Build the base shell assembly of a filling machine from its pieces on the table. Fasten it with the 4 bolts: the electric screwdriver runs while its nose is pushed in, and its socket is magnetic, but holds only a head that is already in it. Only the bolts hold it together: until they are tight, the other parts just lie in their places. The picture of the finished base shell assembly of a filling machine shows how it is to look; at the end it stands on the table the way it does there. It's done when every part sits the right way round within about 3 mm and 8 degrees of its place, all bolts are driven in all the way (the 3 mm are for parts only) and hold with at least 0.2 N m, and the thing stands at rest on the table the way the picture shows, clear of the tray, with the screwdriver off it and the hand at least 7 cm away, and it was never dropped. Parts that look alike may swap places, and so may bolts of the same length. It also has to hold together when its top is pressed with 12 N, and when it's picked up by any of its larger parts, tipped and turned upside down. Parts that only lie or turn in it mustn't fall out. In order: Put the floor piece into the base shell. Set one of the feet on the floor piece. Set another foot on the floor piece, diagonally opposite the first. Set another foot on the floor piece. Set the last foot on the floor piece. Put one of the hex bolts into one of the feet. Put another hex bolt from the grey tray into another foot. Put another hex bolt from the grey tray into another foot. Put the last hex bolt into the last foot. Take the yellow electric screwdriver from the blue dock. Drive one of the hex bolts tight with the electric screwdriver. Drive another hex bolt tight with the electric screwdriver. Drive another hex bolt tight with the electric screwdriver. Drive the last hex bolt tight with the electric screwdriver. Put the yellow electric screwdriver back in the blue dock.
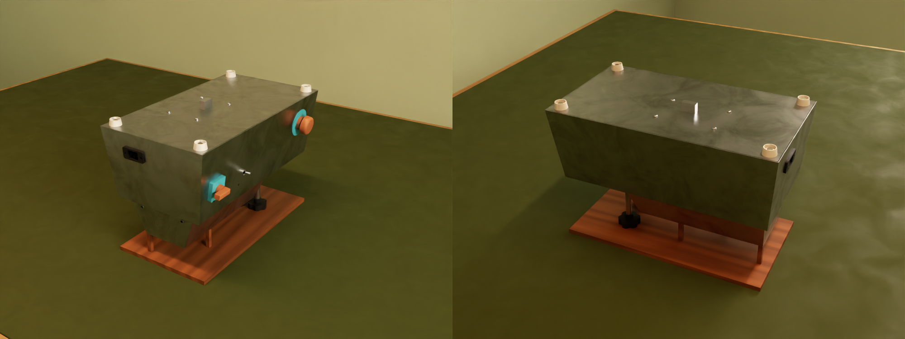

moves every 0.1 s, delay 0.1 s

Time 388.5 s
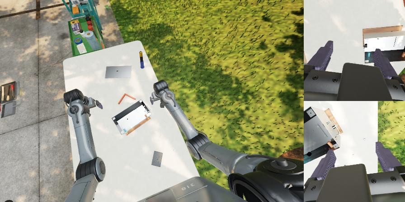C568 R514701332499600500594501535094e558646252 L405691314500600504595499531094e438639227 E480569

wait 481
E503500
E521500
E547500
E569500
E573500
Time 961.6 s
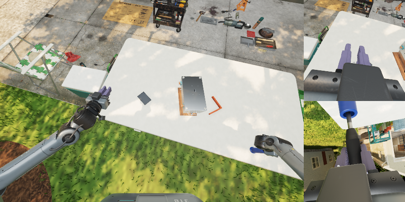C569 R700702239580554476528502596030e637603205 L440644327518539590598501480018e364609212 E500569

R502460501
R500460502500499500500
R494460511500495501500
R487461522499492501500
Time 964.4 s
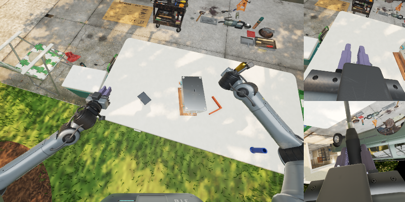C569 R621647352561555557431502573030e626609237 L440644327518539590598501480018e365609212 E500569

R468505542
R468510543
R471516539
R476522532
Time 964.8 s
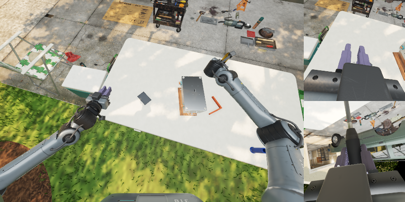C569 R607650370561555557431502573030e613609256 L440644327518539590598501480018e365609212 E500569

R485525519
R494523507
R500516500
R500507499
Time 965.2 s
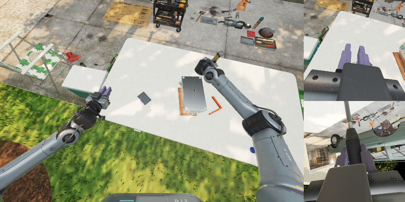C569 R602660377561555557431502573030e602609265 L440644327518539590598501480018e365609212 E500569

hold
hold
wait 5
R500499500500500499500
hold
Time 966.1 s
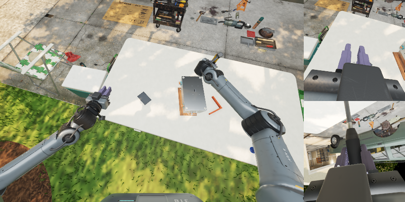C569 R601661377561555557431501572030e601609265 L440644327518539590598501480018e364609212 E500569

hold
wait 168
R498502497503500501500
R496506494507500503500
R496510493507500502500
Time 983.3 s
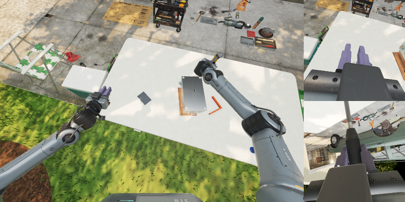C569 R601661377561554558431500573030e602609265 L440643327518539590598501480018e364609212 E500569

R497510496505500501500
R498508499
R500506500
R501503500
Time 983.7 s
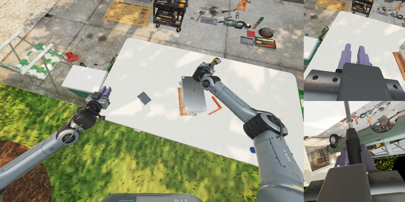C569 R600665375560551562431493572030e603610263 L440644327518539590598501480018e364609212 E500569

hold
R500502499
hold
hold
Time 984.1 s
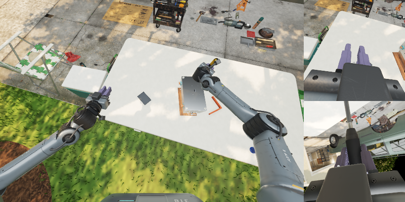C569 R600666375560551562431493572030e603610263 L440644327518539590598501480018e364609212 E500569

hold
hold
hold
hold
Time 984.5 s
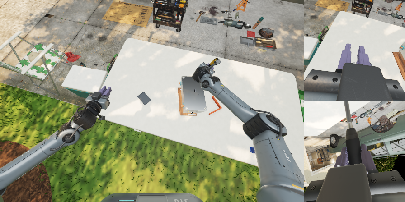C569 R600666375560551562431493572030e603610263 L440644327518539590598501480018e364609212 E500569

hold
R500501499
R499501498
hold
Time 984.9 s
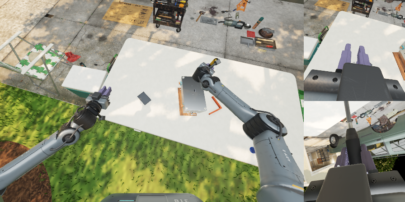C569 R600666375560551562431493572030e603610263 L440644327518539590598501480018e364609212 E500569

hold
hold
hold
hold
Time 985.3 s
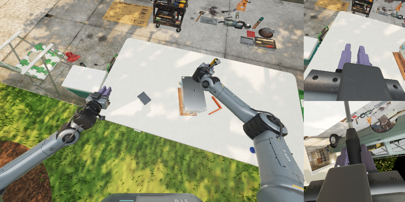C569 R600666374560551562431493572030e603610263 L440644327518539590598501480018e364609212 E500569

hold
hold
hold
hold
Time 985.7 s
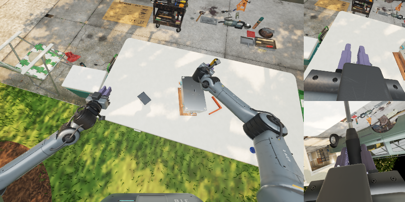C569 R600666374560551562431493572030e603610263 L440644327518539590598501480018e364609212 E500569

hold
hold
R500500499
hold
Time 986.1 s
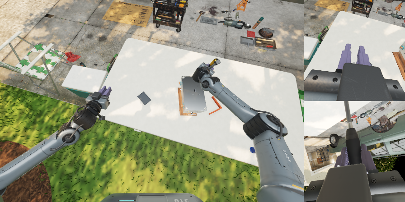C569 R600666374560551562431493572030e603610263 L440644327518539590598501480018e364609212 E500569

R501500499
R500500499
R500500499
R500500499
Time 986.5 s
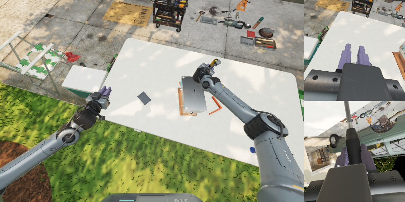C569 R600666374560551562431493572030e604610263 L440644327518539590598501480018e364609212 E500569

R501500498
R502500497501500501500
R503501495502500502500
R503501495503500502500
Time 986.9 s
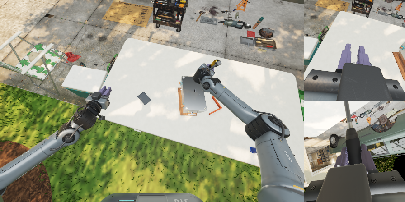C569 R600666373559550563431490572030e605610262 L440644327518539590598501480018e364609212 E500569

R502501496503500502500e505503493
R501501496503500501500
R501500496503500501500
hold
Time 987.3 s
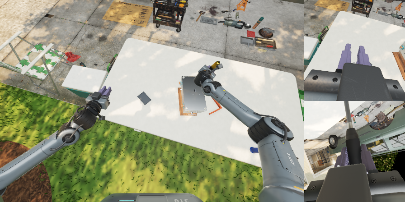C569 R601667371558548566432485571030e607611259 L440644327518539590598501480018e364609212 E500569

hold
hold
hold
hold
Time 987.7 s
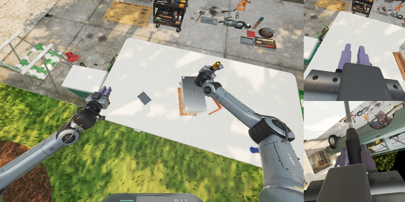C569 R601667371558548566432484571030e608611259 L440643327518539590598501480018e364609212 E500569

hold
hold
hold
hold
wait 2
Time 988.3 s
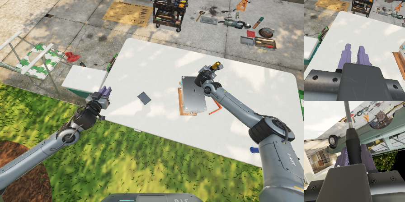C569 R601667371558548566432484571030e608611259 L440644327518539590598501480018e364609212 E500569

hold
hold
hold
hold
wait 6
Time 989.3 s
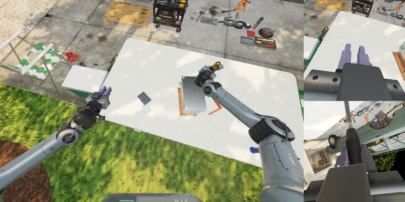C569 R601667371558548566432484571030e608611259 L440644327518539590598501480018e364609212 E500569

hold
R500495500
R500490500
R500487504497500499500
R499488508494500497500
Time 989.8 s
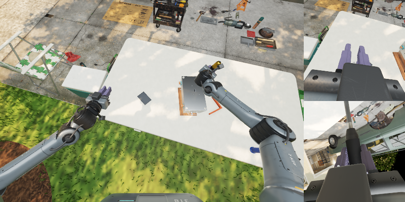C569 R601666371558548566432484571030e609610259 L440644327518539590598501480018e364609212 E500569

R499492511493500497500
R499496511492500497500
R499498511493500496500
R499498510494500496500
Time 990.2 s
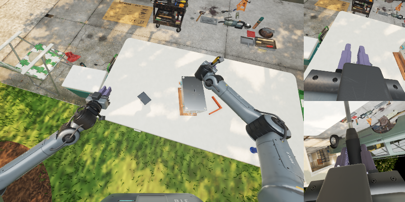C569 R601662374560552561431493572030e605610262 L440644327518539590598501480018e364609212 E500569

R499499506496500498500
hold
hold
hold
